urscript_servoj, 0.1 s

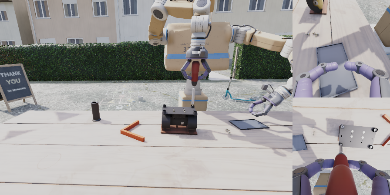R joints 117 -2 -119 73 -71 34 -106, 438 -95 236, -2 -2 -100, -1 -100 2, 23, tips 0 -20 130, 0 19 130. L joints 68 43 -93 71 -53 34 117, 392 206 56, -13 -70 -70, -99 9 9, 12, tips 0 14 130, 0 -14 130. Torso joints 509. Base. Camera 1156 -267 366, -96 -7 -28, -7 100 -2
servoj([2.0383, -0.0414, -2.0690, 1.2700, -1.2308, 0.5859, -1.8432]) # right
rq_move(209) # right
set_thumb([0.000, -0.020, 0.130]) # right
set_index([0.000, 0.019, 0.130]) # right
servoj([1.1916, 0.7482, -1.6202, 1.2440, -0.9197, 0.5904, 2.0378]) # left
rq_move(231) # left
set_thumb([0.000, 0.014, 0.130]) # left
set_index([0.000, -0.014, 0.130]) # left
set_torso([0.509])
set_base([0.000, 0.000, 0.0000])

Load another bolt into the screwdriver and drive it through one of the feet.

servoj([2.0356, -0.0408, -2.0681, 1.2722, -1.2290, 0.5819, -1.8407]) # right
rq_move(238) # right
set_thumb([0.000, -0.007, 0.122]) # right
set_index([0.000, -0.003, 0.117]) # right
rq_move(230) # left
set_thumb([0.000, 0.015, 0.130]) # left
